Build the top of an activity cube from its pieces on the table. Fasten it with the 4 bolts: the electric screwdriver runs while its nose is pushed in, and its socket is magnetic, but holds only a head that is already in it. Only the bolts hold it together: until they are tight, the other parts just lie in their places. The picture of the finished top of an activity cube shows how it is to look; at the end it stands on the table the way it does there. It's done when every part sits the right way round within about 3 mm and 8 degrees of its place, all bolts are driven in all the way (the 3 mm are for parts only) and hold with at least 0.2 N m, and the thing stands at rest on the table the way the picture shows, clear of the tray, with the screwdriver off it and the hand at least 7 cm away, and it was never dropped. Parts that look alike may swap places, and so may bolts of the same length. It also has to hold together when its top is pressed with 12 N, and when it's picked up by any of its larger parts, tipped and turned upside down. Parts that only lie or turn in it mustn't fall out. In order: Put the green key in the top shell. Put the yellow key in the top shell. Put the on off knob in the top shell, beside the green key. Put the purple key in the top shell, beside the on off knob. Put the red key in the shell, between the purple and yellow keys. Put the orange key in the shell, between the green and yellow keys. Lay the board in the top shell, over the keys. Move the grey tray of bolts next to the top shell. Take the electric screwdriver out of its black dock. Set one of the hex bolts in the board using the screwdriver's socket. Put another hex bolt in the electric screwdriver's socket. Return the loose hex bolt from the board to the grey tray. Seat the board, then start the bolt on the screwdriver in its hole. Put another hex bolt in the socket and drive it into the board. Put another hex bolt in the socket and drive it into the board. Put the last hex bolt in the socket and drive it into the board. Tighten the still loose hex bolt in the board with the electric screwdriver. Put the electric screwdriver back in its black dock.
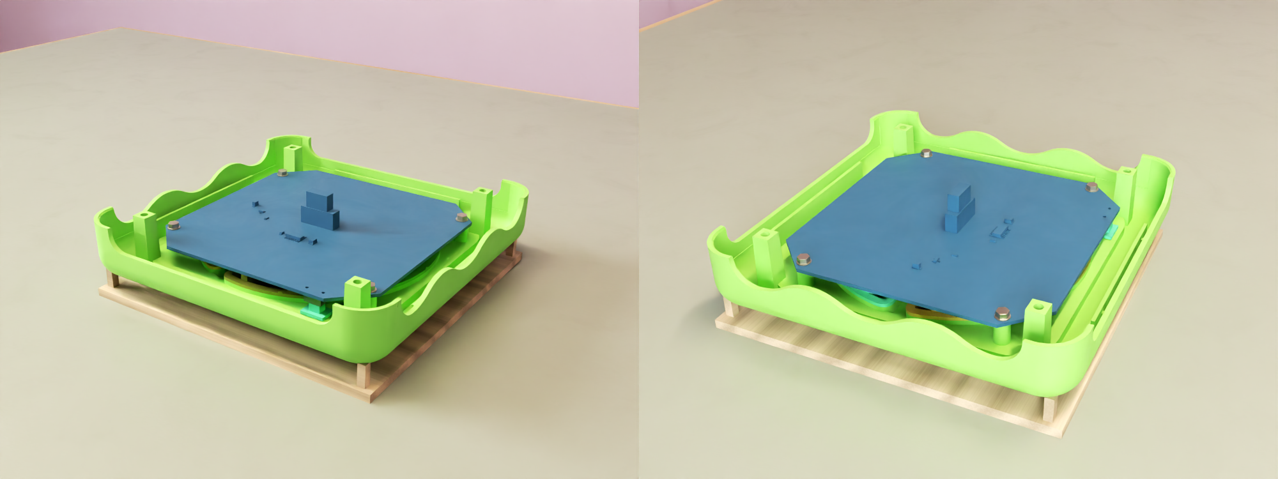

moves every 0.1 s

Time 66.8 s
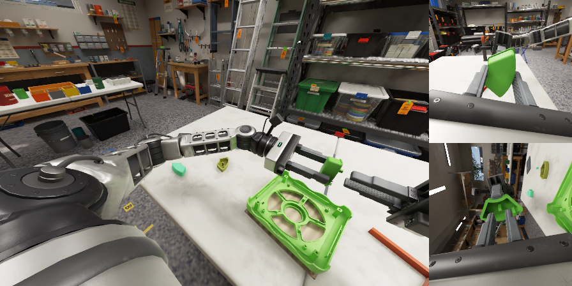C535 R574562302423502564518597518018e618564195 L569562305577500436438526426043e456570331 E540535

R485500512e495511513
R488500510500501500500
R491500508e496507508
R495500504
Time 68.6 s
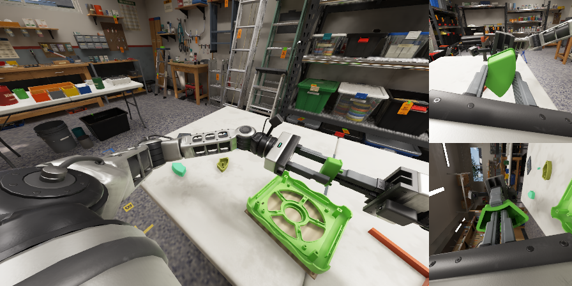C535 R568562307423502564518597518005e616569200 L569562305577500436438526426043e456570331 E540535

hold
hold
hold
hold
L495500504e496503499
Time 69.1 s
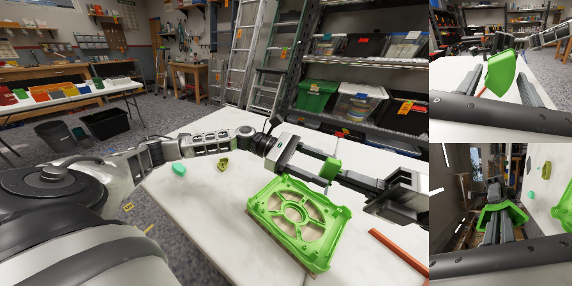C535 R568562307423503564518597518005e616568200 L569562305577500436438526426062e456570331 E540535

L490500509e492506496
L485500513e489507495
L482500516e487506495
L484501514
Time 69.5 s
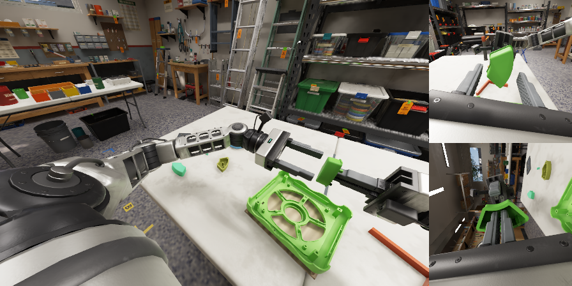C535 R568562307423502564518597518005e616568200 L563562311577500436438526426062e452572329 E540535

L488500510
L494500505
L498500501
hold
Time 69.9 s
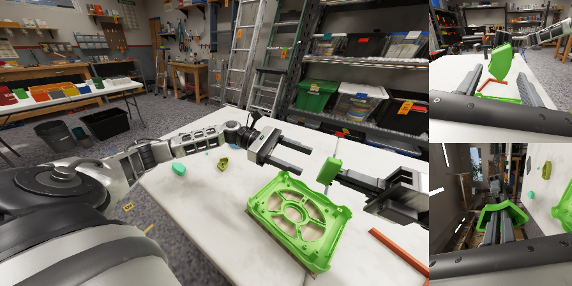C535 R568562307423502564518597518005e616568200 L560562313577500436438526426062e449572329 E540535

hold
L500500500
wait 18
E489501
E464503
E431506
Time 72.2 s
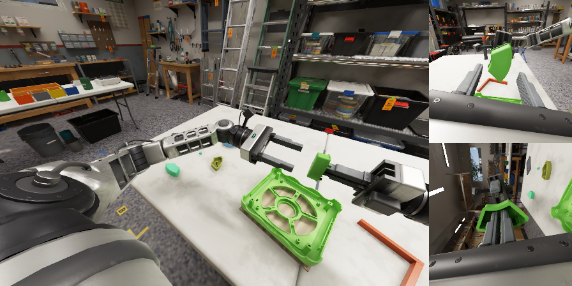C535 R561562312418502558516597519005e618568209 L552561318582500442444526421062e441572324 E535535

E403508
E390509
E395508
E420506
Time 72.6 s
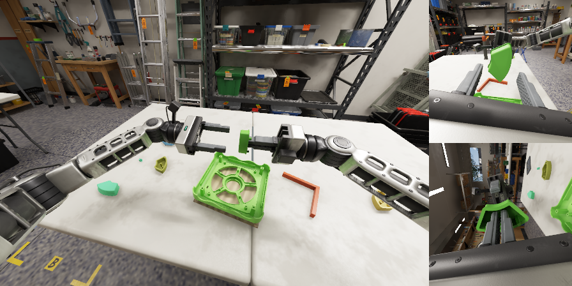C537 R518561328401502516506597524005e614567261 L508561330599500484484526405062e405571287 E509537

hold
hold
hold
hold
hold
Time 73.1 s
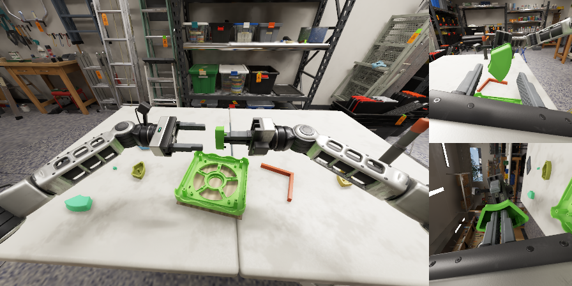C538 R507561329400502505504597525005e610567273 L496560330600500495495526404062e399571275 E503538

hold
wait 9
R499503500499500497500 L496500499500500503500
R497509499497501491500 L488499498500499509500
R495515497495502484500 L479498496500499517500
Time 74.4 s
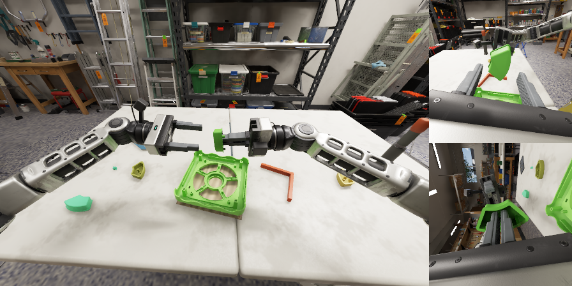C538 R506564329401512506513597522005e610565274 L493560329599510495493525404062e397568275 E503538

R494522495493502477500 L470497494500500524500
R494526494491503473500 L464497493500500528500
R494527494490504472500 L462497493500499529500
R495527494490504471500e487455522 L461496492500499530500
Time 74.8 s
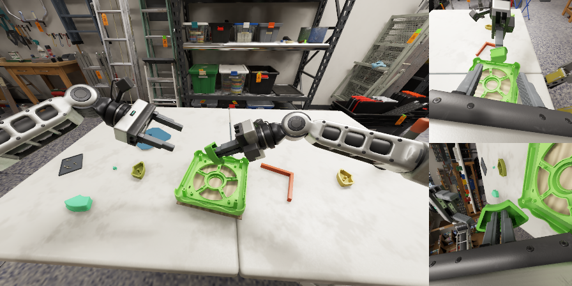C538 R503575326414551506551586508005e610548280 L477559326587549496484520403062e388552273 E503538

R496527494491504471500 L459495492500499530500e493471498
R496526494492505471500 L457495492500499530500
R496525494493506471500 L457494492500499530500
R497526494493508471500 L457495492500499531500
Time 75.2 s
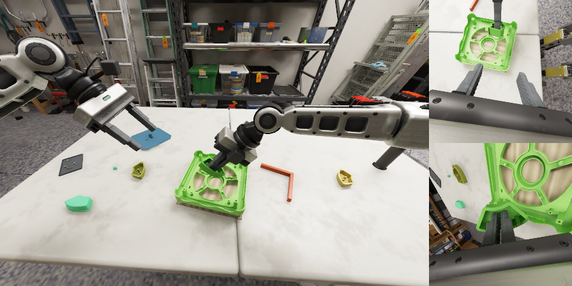C538 R502587324445583504583556494005e599531290 L458557322556583498479512403062e386541272 E503538

R498524495494508471500 L457493493501499531500
R498523494495508471500 L458492493501500530500
R498521494496508472500 L459492494500500529500e503481504
R498518495496506476500 L464493494500499525500e501479500
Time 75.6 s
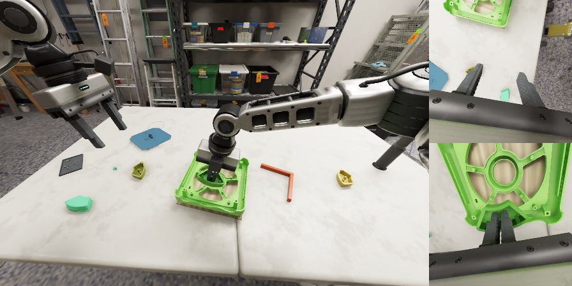C538 R501597321485599502597515481005e577522298 L440554319515599499478503403062e387534274 E503538

R499513496497505482500 L473494495500499519500e500482498
R499508497498503488500 L482497497500500512500
L493499499500501506500
R500500499 L499500500
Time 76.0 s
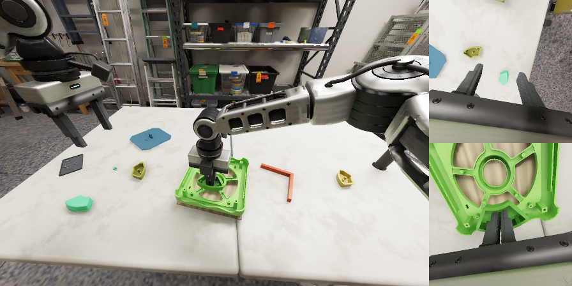C538 R501600321500600499597500477005e566521300 L434552318500600500478500402062e387529273 E503538

hold
hold
hold
hold
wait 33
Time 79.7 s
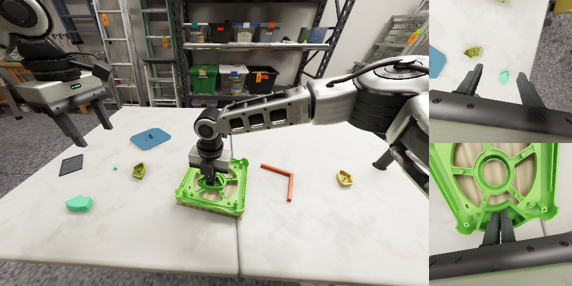C538 R501600320499600499597501477005e566521300 L434552318500600500478500402062e387529273 E503538

R500506500
R500516499
R500522499500501500500
R501522500
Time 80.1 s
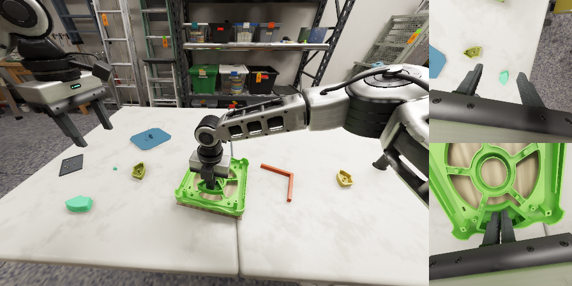C538 R501606320499600499597500476005e565524300 L434552318500600500478500402062e387529273 E503538

R501517500
R500508500
hold
hold
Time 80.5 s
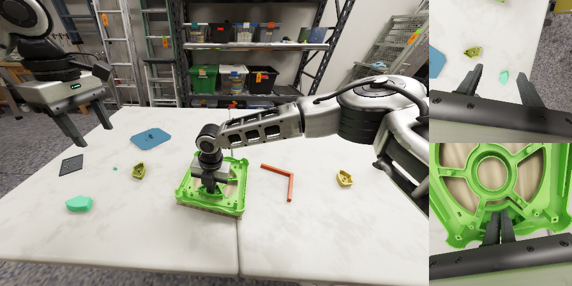C538 R501610320499600499597501476005e565527301 L434552318500600500478500402062e387529273 E503538

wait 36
R500501500
R500503500
R500505501500500499500
R500505501
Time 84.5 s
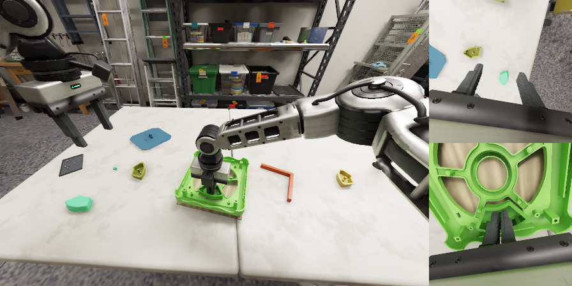C538 R501611320500600499597500476005e564528301 L434552318500600500478500402062e387529273 E503538

R500505500
R500505500
R500505500e498499500
R500505500
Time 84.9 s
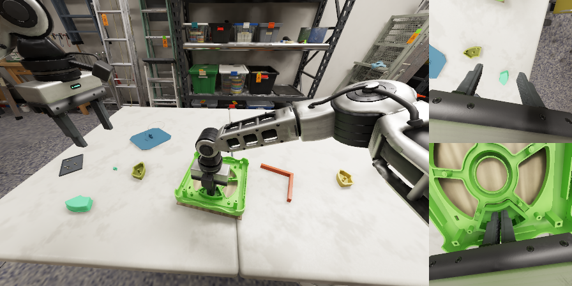C538 R501614320500600499597500476005e563529301 L434552318500600500478500402062e387529273 E503538

R500505500
R500506500
R500505500
R500505500
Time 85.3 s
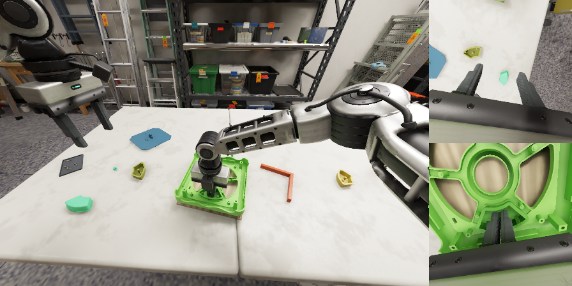C538 R501616320500600499597500476005e563530301 L434553318500600500478500402062e387529273 E503538

R500505500
R500505500
R500503500
hold
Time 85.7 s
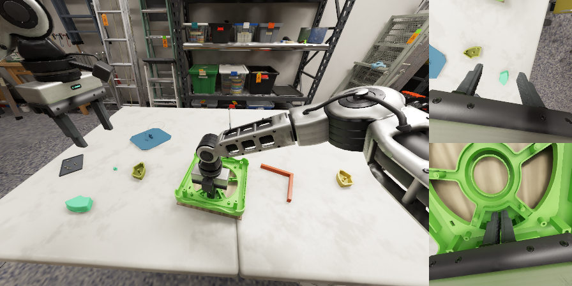C538 R501618320500600499597500476005e563531301 L434553318500600500478500402062e387529273 E503538

R500500500
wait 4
R500500500500500500515
R500500500500500500512
hold
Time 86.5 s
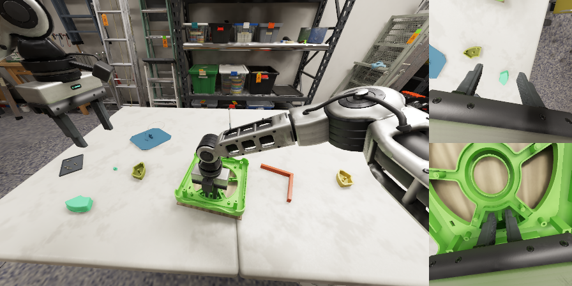C538 R501618320500600499597500476017e563531301 L434553318500600500478500402062e387529273 E503538

hold
R500495500
R500484500
R500476500
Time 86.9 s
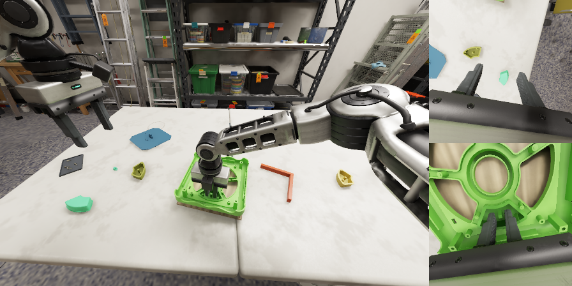C538 R501615320500600499597500476017e563530301 L434553318500600500478500402062e387529273 E503538

R500475500
R500480500
R500490500
hold
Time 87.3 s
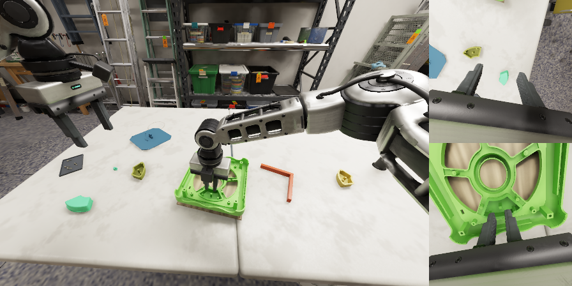C538 R501607320500600499597500476017e565525301 L434553318500600500478500402062e387529273 E503538

hold
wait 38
E501500
E516500
E545500
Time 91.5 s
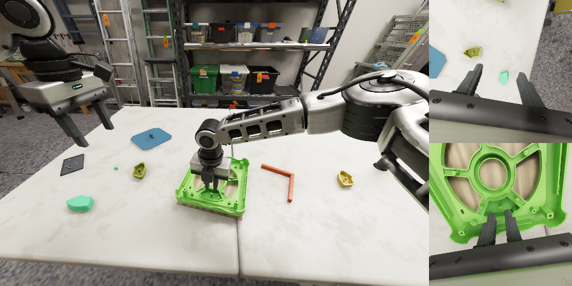C538 R502607320500600499597500475017e566525300 L435553319500600500476500403062e388529275 E504538

E575500
E592500
E586500
E560500
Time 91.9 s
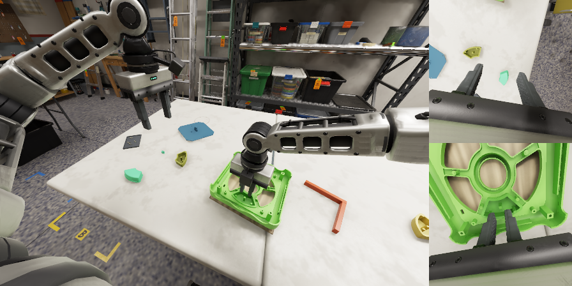C538 R534607316500600499582500443017e587525275 L470553337499600500445500416062e411529312 E524538

hold
hold
hold
hold
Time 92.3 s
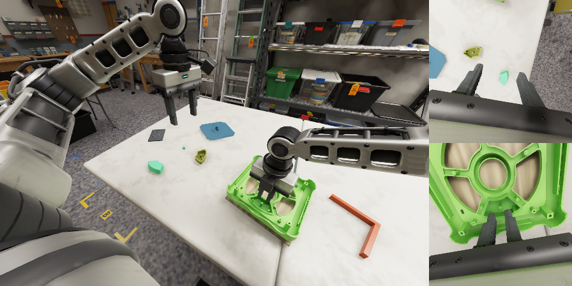C538 R543607312500600499576500435017e591525265 L482553340499600500436500423062e420529321 E530538

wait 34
R501499499 L498501500
R506492496500502500500 L492509504499500500500e491498494
R512483492500503500500e511485489 L484518508498500501500
R522477485500505500500 L476527512498500502500
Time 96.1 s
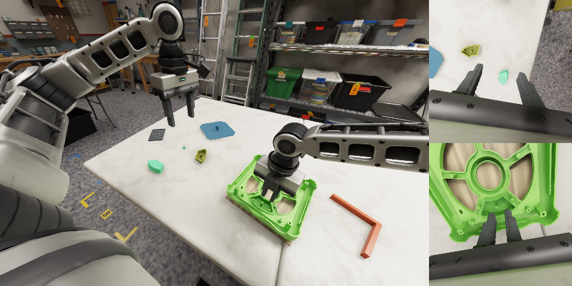C538 R546602310500600500574500433017e594521263 L479556342499600498436498423062e417528319 E530538

R531475479500507500500 L470534515497500503500
R535474477500507500500 L467537516497500502500
R536473476500507500500e527481465 L466537517497500502500
R536473476500508500500 L465537517497500503500
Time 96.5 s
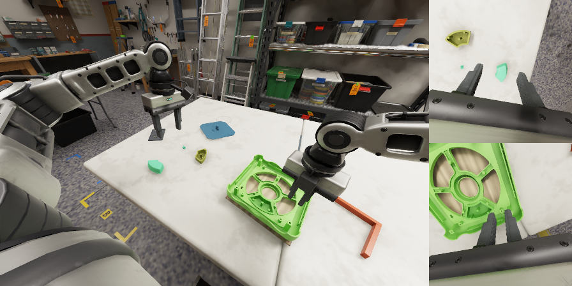C538 R561591300500600500567500426017e607513249 L465571349495600493436492423062e409534314 E530538

R536473477499508500500 L466537517498500503500
R536473477499507500500 L466537518498500503500
R536473476499507499500 L465537518497500503500
R535473476499508500500e515491459 L466536517497500503500
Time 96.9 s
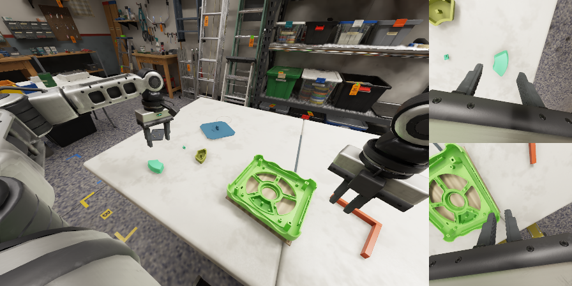C538 R577579290500600500558500418017e616509231 L449588356491599489437486424062e405537310 E530538

R535473476500508500500 L468533516498500502500
R536473476500507500500 L475526512499500502500
R537473476499507500500 L482519508499500502500
R537473477499507500500 L492510504e501498501
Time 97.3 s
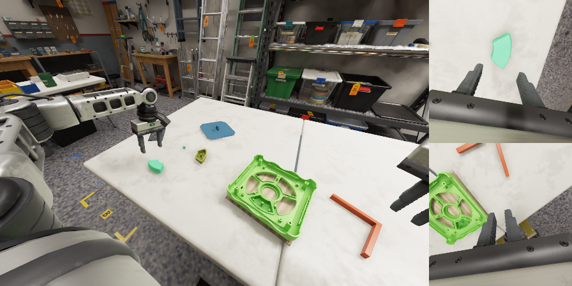C538 R593567279499600501548501412017e622508213 L438600362488598485437481425062e405539310 E530538

R536474477499507499500 L498503502
R535475477500507499500
R533476478500507500500
R527479483499506500500
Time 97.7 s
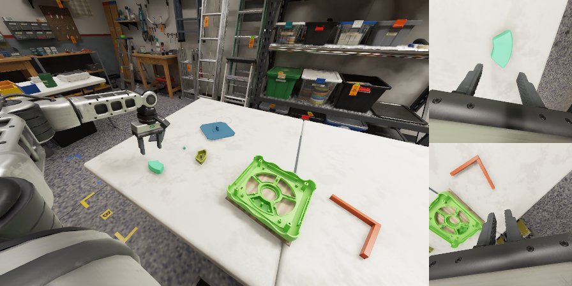C538 R608556269499600501538501408017e624511199 L437602362488598485437481425062e405539310 E530538

R519486488499504499500
R509493494
hold
hold
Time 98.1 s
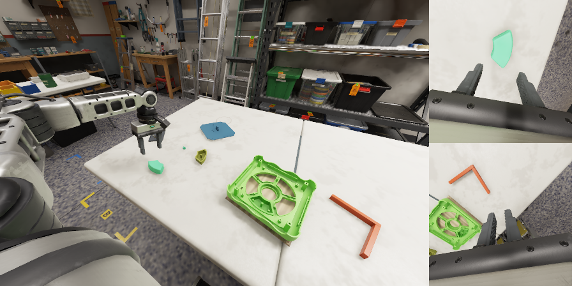C538 R613552266500600500535500406017e624511196 L437602362488598486437481424062e405539310 E530538

R500500501
hold
hold
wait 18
L501505498500499500500
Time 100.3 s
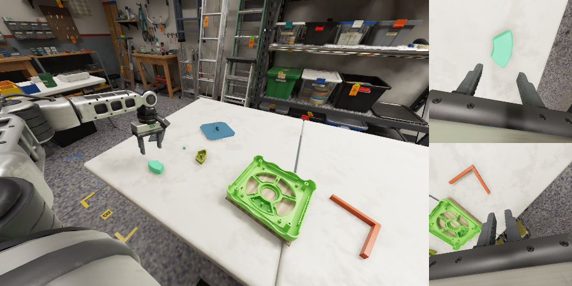C538 R613552266500600500535500406017e624511196 L437602362488598486437481424062e405539310 E530538

L503514494500498500500
L505522490500497500500
L506527488501496500500
L504527490501496500500
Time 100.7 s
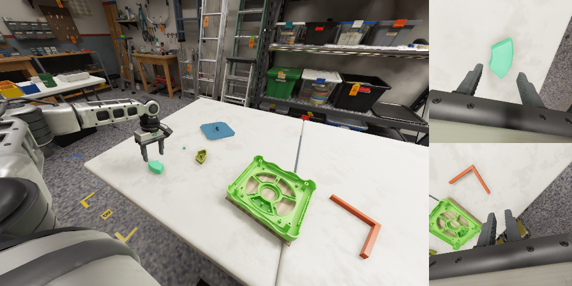C538 R613552266500600500535500406017e624511196 L439610358488598486441482422062e405541309 E530538

L501524493
L500519495500499500500
L500515497
L499510499
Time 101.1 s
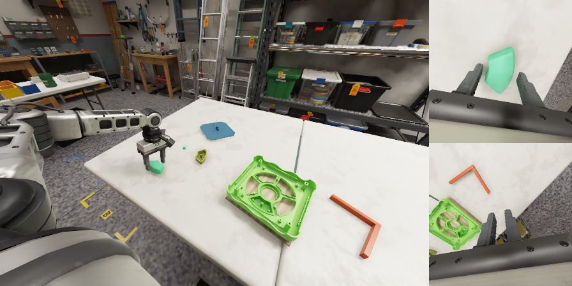C538 R613552266500600500535500406017e624511196 L440619356488598486443482420062e405543310 E530538

hold
hold
L500500499500500500468
hold
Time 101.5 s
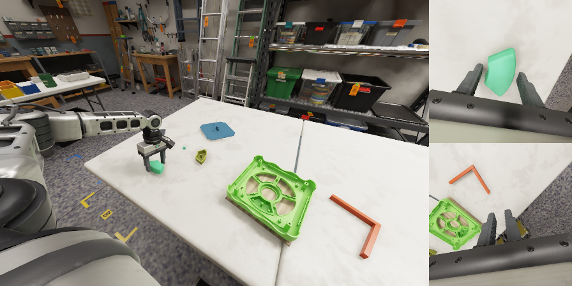C538 R613552266500600500535500406017e624511196 L440620356489598486443482420060e405543310 E530538

L500500500
hold
hold
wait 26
R500500500500501501500 L500499500
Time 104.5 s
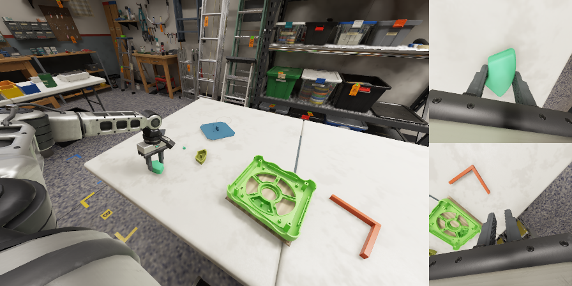C538 R613552266500600500535500406017e624511196 L440620356488598486443482420043e405543310 E530538

R495502505501504505500 L500489500
R488504511503508511500e499500502 L500476501500500499500
R480506516505512518500 L501464501498502497500
R475506521506515522500 L504456499496504494500
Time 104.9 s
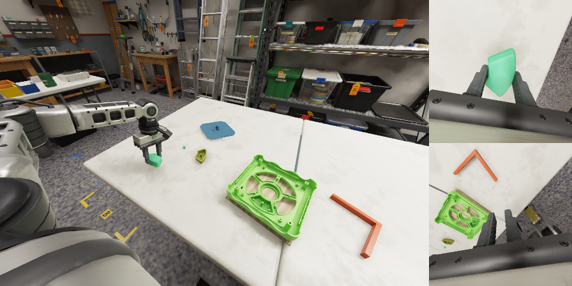C538 R606554271480598507520511403017e624511197 L440607356492598484440482422043e403541308 E530538

R474507524506517524500 L518458494495507488500
R474507525506518526500 L533467488495510483500e498492499
R473507525506517527500 L544476484495512480500
R474506525505516527500 L550483482495512478500
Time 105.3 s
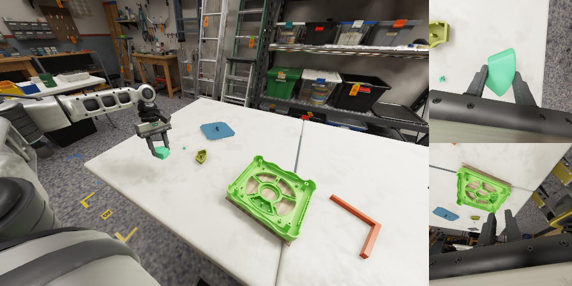C538 R595558282448582523488520403017e626517198 L455595351514596477426495433043e402538307 E530538

R474505525503515527500 L553486481495512478500
R474504525502514528500 L553486481495512478500
R474505525500512530500 L553485481495512477500
R475504525499511530500e504526511 L553484481495512477500e510502510
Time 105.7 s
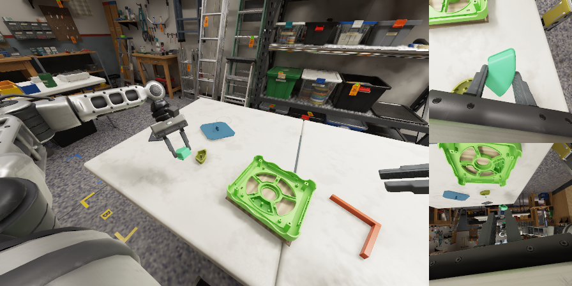C538 R583559293424554536462509408017e627524201 L478588342540585465417518448043e405540310 E530538

R476504524499509530500e503534512 L553483481496511478500
R477503523498508531500 L552482481498509478500e511504510
R479502521498507528500 L547484483499508478500
R481502518499506524500 L541486486501506480500
